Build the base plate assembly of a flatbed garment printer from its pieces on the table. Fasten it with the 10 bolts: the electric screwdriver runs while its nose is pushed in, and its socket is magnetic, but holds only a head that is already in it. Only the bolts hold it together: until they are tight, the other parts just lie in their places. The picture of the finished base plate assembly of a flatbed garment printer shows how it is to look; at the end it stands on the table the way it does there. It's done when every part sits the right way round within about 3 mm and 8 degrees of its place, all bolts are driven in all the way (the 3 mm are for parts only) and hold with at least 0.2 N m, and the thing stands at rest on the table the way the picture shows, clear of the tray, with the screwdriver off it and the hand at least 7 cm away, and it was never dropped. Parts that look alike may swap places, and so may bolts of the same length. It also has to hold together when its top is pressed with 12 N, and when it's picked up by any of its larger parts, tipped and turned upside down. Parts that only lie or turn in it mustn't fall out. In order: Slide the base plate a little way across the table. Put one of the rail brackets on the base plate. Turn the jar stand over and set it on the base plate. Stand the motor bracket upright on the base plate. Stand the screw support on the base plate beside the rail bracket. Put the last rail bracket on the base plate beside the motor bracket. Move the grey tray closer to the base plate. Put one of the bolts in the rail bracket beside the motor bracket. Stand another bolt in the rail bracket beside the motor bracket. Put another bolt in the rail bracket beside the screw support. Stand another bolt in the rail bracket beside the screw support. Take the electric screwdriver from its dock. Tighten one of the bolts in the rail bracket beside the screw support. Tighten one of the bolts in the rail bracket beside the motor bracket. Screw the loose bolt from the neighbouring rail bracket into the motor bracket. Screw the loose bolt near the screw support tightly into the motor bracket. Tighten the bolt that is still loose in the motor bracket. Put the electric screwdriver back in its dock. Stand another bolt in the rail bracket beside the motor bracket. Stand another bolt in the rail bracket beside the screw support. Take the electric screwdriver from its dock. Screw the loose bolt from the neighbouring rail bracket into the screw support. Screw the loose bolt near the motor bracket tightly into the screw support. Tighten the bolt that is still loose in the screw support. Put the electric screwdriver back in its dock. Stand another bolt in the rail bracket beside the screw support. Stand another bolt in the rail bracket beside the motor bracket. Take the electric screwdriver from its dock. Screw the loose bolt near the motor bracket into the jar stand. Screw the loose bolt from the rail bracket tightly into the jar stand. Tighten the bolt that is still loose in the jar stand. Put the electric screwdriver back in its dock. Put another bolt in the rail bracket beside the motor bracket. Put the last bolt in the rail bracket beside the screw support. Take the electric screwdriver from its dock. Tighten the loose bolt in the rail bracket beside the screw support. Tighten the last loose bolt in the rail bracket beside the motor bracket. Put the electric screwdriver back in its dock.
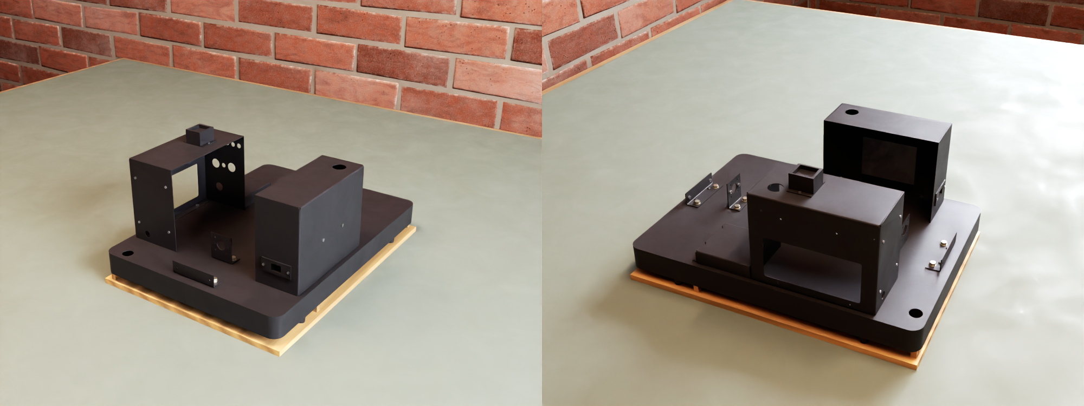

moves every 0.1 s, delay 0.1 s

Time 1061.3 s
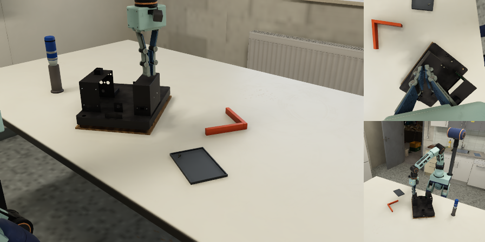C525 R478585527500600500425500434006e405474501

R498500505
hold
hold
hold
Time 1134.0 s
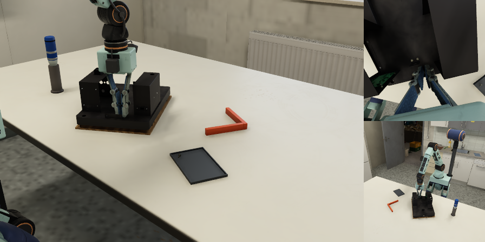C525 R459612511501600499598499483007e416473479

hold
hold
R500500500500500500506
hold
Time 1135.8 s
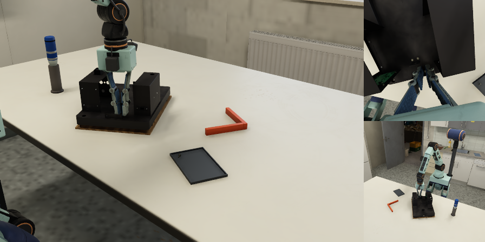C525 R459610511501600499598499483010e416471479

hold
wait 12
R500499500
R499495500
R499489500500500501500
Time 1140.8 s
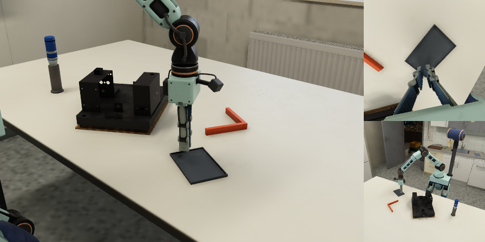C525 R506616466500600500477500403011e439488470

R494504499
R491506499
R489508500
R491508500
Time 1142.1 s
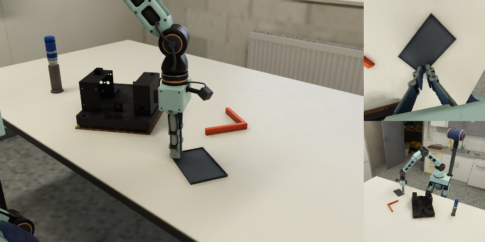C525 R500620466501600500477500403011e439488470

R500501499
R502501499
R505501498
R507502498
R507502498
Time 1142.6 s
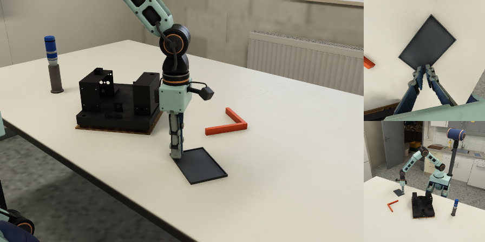C525 R502620465501600500477500403011e440489470

R506501498
R506501498
R505501499
hold
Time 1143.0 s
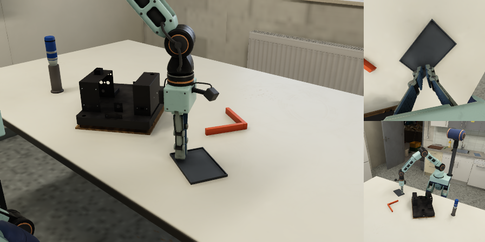C525 R504621465500600500478500403011e441490470

R500500500
hold
hold
hold
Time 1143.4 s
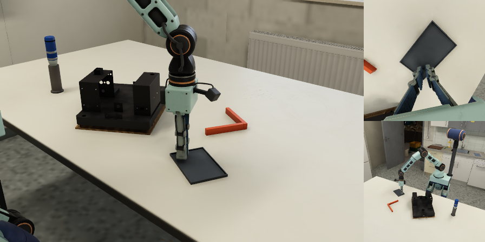C525 R504621465500600500477500403011e441490470

R500498500
R502496500
R505493500
R507492501
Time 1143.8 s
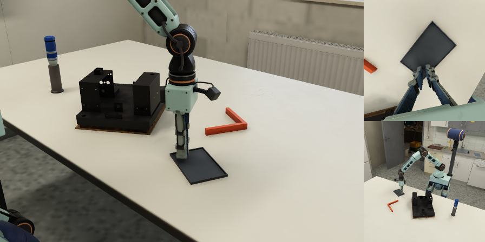C525 R505619465500600500477500403011e441490470

R509491501
R509492500
R508494499
R506496500
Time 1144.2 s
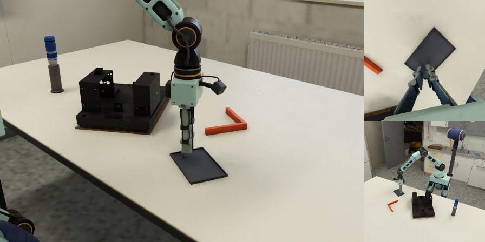C525 R509616465500600500477500403011e441490469

hold
R501500500
hold
hold
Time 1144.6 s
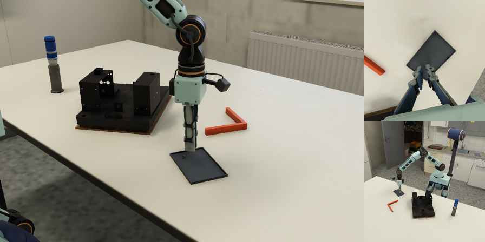C525 R510615465500600500477500403011e441490470

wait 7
R500500500500501500500
R500499500500503500500
R500499499500507500500
R499498498500514500500
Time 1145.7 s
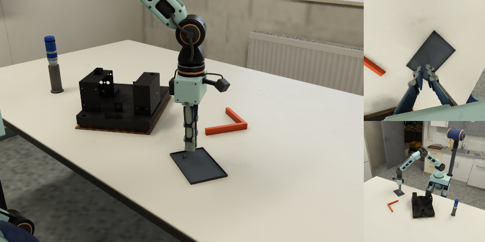C525 R510615465501600500472500404011e441490470

R498498498500522500500
R497499498500529500500
R496500497500534500500
R496500497500536500500
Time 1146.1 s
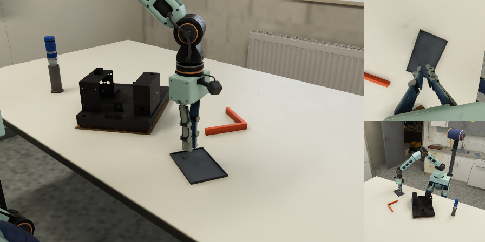C525 R508614464501600500430500428011e440490473

R496500498500536500500
R496501498500537500500
R496501498500536500500
R495500498500537500500
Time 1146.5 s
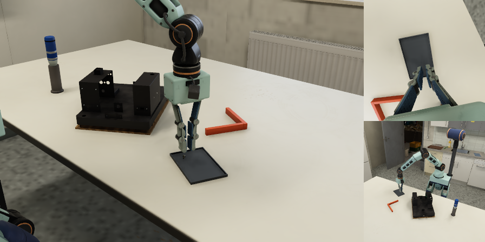C525 R506614463501600500403501476011e439491478

R495500499500536501500
R496501499500532501500
R498502499500526500500
R498503500499519500500
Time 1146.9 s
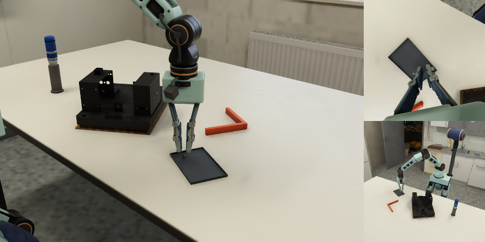C525 R505615462500600500402500521011e438492482

R498503500499512500500
R499502500500506500500
hold
hold
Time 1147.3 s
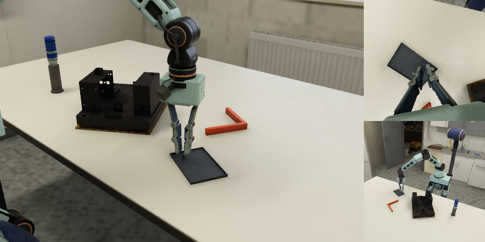C525 R505616462500600500404500529011e438493484

hold
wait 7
R500501501500499500500
R500503504500498500500
R501507507500497500500
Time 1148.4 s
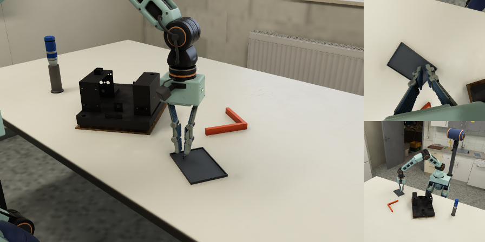C525 R505616463500600500404500528011e438493484

R502509509500495500500
R503510508500496500500
R502511506500497500500
R501509503
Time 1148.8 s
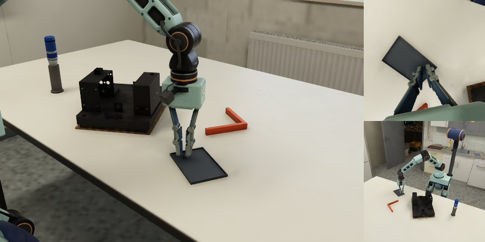C525 R505621466500600500402500522011e440496485

R501505501
R500502500
hold
hold
hold
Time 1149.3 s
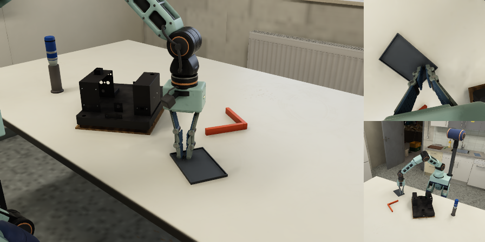C525 R506622467500600500402500522011e440496485

hold
R500501500
R500502500
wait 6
R500502500500500500495
hold
hold
hold
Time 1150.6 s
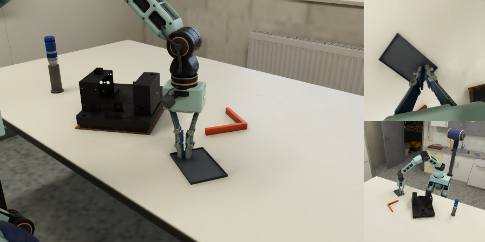C525 R506622467500600500402500522007e440497485

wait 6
R500500500
R499496499
R499490500500499500500
R499482503500498500500
R497476508500496500500
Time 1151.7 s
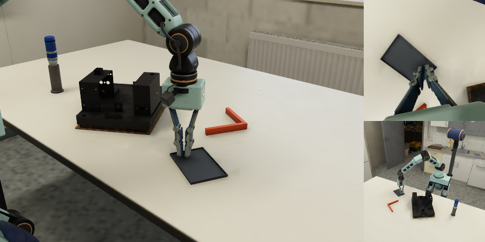C525 R505618467500600500402500520007e438494485

R493473514500493500500
R490472520500490500500
R488473528500486500500
R486474532500484500500
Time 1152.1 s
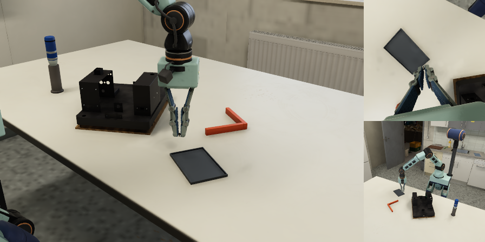C525 R500604478501600500400501502007e430485487

R483475535500483500500
R483475535500483501500
R484474535499483501500
R485473536500482500500
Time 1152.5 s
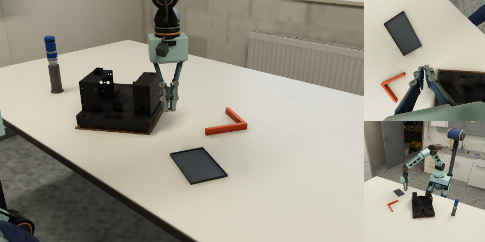C525 R493593493501600500403501476007e419478490

R484475536500482500500
R483480537500482501500
R482486540500481501500
R481492540500480501500
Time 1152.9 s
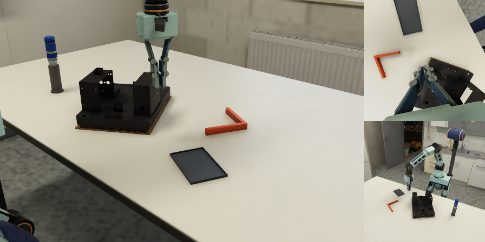C525 R486585508501600500412500453007e411473491

R480496542500479500500
R482498539500481500500
R485500533501485501500
R488501525501488501500
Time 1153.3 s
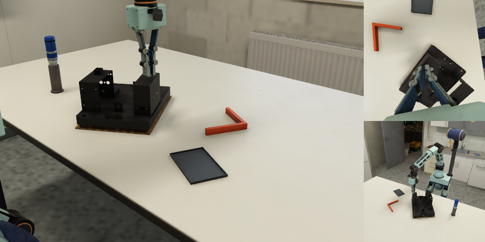C525 R478584525500600500429500430007e407473494

R492502516501492500500
R496501509501495500500
R499500504
R500500501
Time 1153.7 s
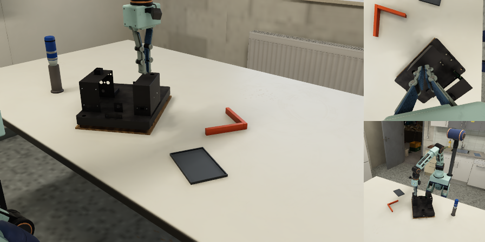C525 R476585529500600500435500424007e406473495

hold
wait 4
R500501500
R501503500499500500500
R501505500
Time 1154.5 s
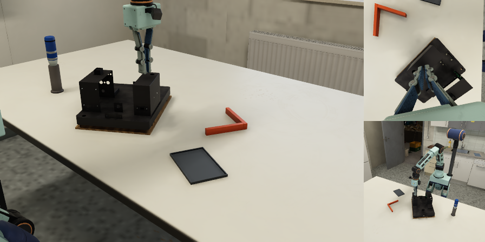C525 R476585529500600500435500424007e406474496

R501507500
R500509499
R500508499
R500505499
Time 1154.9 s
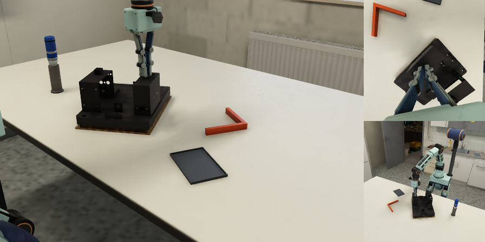C525 R476588529500600500435500424007e408475497

hold
hold
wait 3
R500501500500500500506
hold
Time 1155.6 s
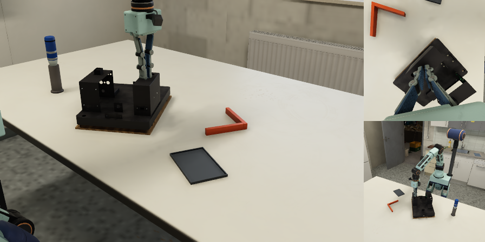C525 R476589529500600500435500424007e408475497

hold
hold
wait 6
R500501500
R500499500
